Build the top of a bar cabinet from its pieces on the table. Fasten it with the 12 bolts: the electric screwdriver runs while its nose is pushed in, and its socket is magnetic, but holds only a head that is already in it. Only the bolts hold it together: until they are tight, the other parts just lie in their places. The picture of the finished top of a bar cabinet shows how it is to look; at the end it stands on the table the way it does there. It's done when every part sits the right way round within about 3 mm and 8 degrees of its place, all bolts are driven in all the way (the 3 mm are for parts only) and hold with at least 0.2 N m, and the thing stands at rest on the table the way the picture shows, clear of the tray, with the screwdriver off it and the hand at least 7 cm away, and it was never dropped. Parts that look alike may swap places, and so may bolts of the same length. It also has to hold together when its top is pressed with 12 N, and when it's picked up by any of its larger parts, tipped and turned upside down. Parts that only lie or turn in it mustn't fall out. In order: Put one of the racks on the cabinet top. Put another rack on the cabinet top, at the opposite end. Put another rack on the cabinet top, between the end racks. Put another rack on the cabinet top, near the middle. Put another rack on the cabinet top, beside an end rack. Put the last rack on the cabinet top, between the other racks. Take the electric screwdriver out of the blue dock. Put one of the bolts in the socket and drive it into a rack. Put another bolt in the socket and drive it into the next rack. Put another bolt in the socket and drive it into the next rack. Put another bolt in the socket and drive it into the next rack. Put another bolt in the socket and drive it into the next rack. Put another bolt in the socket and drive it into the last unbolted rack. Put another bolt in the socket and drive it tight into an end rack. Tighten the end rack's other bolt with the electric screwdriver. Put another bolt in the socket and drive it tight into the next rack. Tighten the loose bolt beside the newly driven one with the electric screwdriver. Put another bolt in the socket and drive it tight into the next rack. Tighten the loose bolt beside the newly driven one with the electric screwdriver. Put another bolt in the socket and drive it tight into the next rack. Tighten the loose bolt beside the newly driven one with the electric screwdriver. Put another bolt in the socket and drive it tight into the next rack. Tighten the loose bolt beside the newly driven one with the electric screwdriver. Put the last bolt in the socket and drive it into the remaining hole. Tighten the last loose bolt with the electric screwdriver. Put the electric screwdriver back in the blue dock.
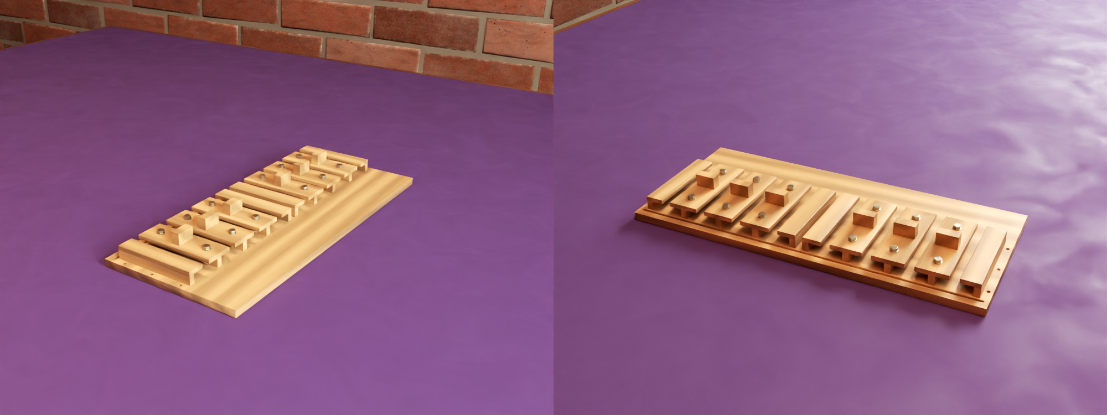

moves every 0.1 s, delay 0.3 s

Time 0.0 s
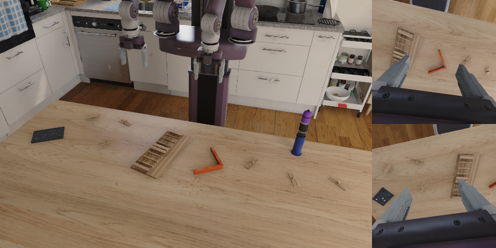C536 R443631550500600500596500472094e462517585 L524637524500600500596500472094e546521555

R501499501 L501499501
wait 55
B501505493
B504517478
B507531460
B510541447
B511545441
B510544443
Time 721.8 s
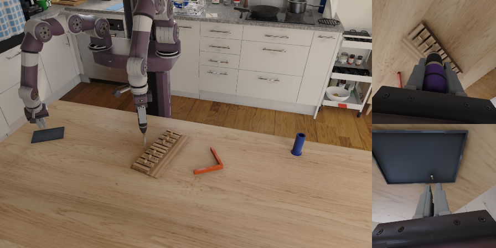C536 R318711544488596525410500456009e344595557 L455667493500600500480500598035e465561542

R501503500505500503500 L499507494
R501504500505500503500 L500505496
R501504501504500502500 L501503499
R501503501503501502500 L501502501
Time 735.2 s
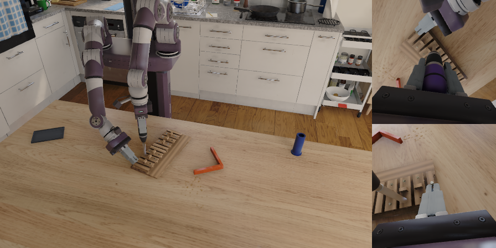C536 R447710474567561458447500415002e399625546 L455677490500600500480500598035e464569536

R499505503
hold
hold
hold
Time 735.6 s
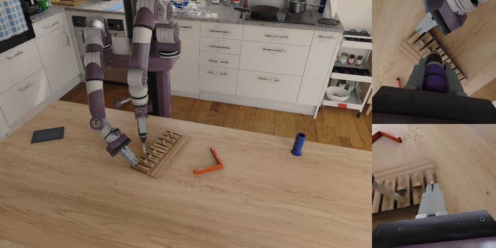C536 R446711474568559457447500415002e398627546 L455677490499600500480500598035e464569536

hold
hold
hold
hold
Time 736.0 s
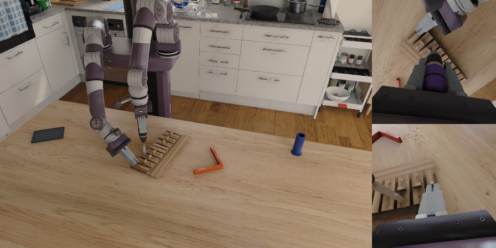C536 R446711474568559457447500415002e398627546 L455677490500600500480500598035e464569536

L500502501
L500497501
L502491501
L507485500500498500500
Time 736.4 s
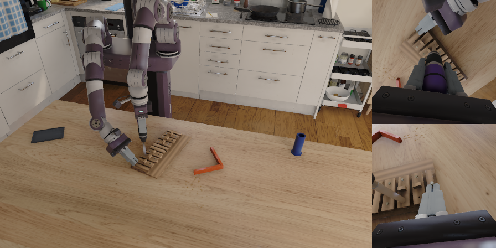C536 R446711474568559457447500415002e398627546 L455677490500600500480500598035e464569536

L512477498500496499500
L515478498500496499500
L516484498500496500500
L517489497500495500500
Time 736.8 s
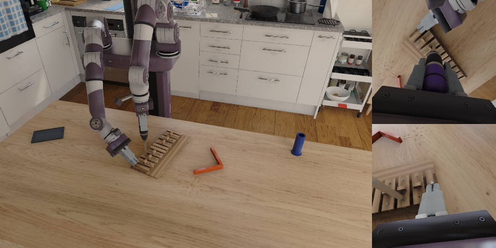C536 R446711474568559457447500415002e398626546 L457671489500600500477500597035e466565538

L517493496500495500500
L513496497
L508498498
hold
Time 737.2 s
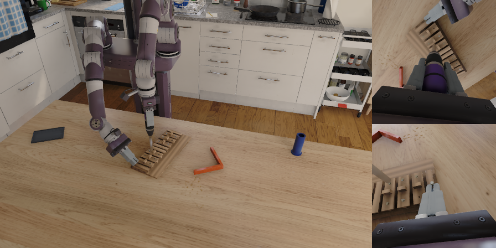C536 R446711474568560457447500415002e398626546 L465667488500600500471500596035e470563539

hold
L499499501
hold
hold
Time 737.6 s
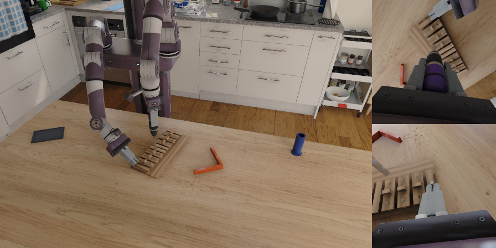C536 R446711474568560457447500415002e398626546 L467666487500600500470500595035e472563539

hold
hold
hold
hold
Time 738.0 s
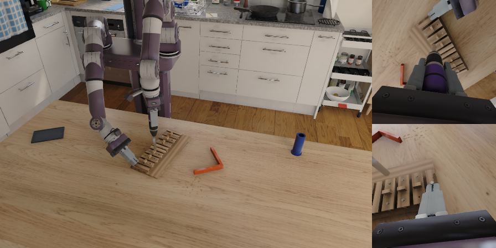C536 R446711474568560457447500415002e398626546 L467667487500600500470500595035e472563539

hold
hold
hold
hold
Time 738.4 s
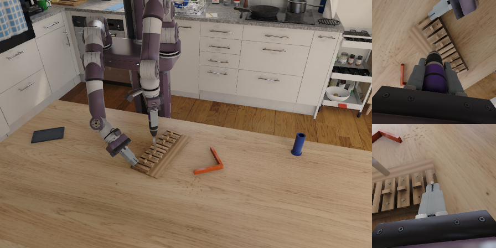C536 R446711474568560457447500415002e398626546 L467667487500600500470500595035e472563539

hold
L499499500
L499503499
L498508497
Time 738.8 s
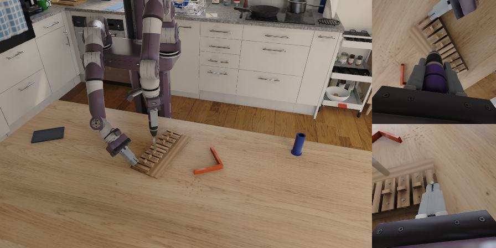C536 R446711474568560457447500415002e398626546 L467667487500600500470500595035e472563539

L497512494
L496512493
L497509495
L498506497
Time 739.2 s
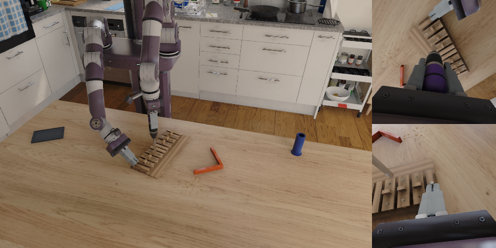C536 R446711474568560457447500415002e398626546 L466670486500600500470500595035e471566537

hold
L500501500
L500500501
L499500501
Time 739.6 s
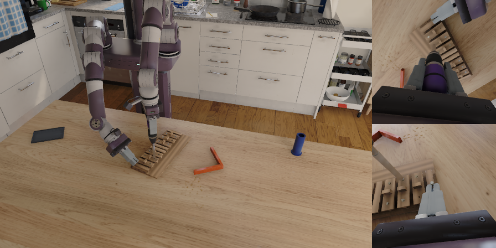C536 R446711474568560457447500415002e398626546 L466674484500600500470500595035e471569535

L499499502
hold
L499499500
hold
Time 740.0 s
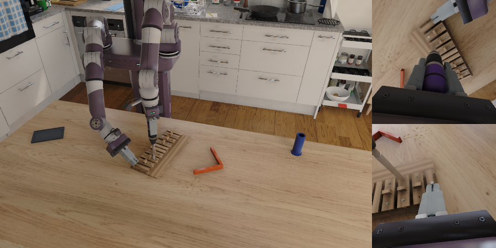C536 R446711474568560457447500415002e398626546 L466675484500600500470500595035e470569534

L499499499
hold
L500500500
L500500501
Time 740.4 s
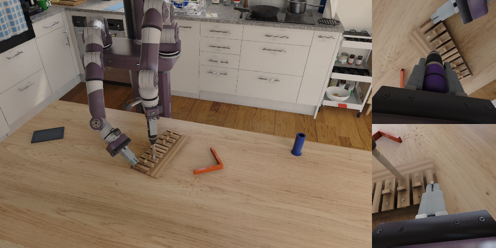C536 R446711474568560457447500415002e398626546 L466675484500600500470500595035e470570534

L500499502
L499499502
hold
L498499500
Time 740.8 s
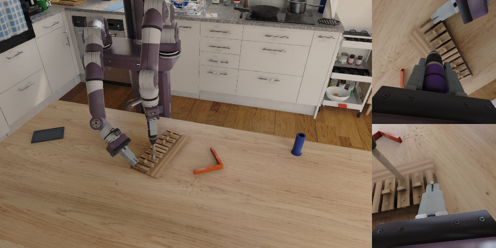C536 R446711474568559457447500415002e398627546 L466675484500600500470500595035e471570534

L499500500
L499502500
L499505500
L499506500
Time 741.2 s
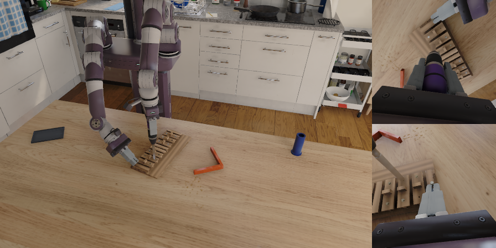C536 R446711474568559457447500415002e398626546 L465675484500600500470500595035e470570534

L499507500
hold
L500504501
hold
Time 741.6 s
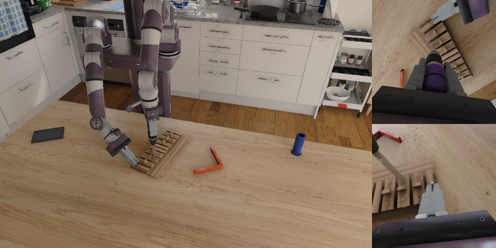C536 R446711474568559457447500415002e398627546 L465676484501600500470500595035e470571534

hold
L499504500
hold
hold
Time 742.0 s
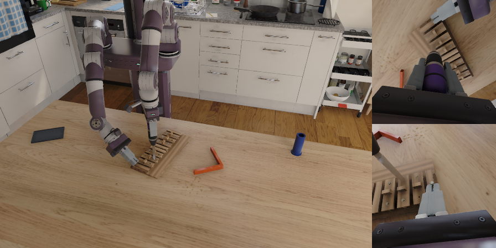C536 R446711474568559457447499415002e398627546 L466676484500600500470500595035e470571534

L499504501
hold
hold
hold
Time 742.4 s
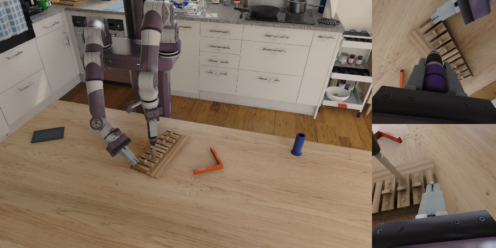C536 R446711474568559457447500415002e398627546 L466676484500600500470500595035e470571533

hold
hold
hold
hold
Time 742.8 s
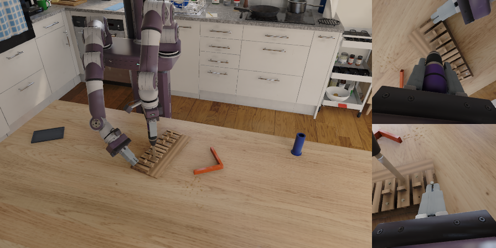C536 R446711474568559457447500415002e398627546 L465677484501600500470500595035e470571533

hold
hold
hold
hold
